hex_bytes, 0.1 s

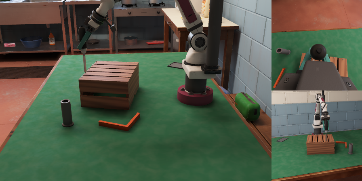R -256 345 1368, -56 82 7, 13 0 99, 31. Camera 1376, -1 39 92, 100 2 0

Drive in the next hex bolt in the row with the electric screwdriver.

7F5802807800800800FFB
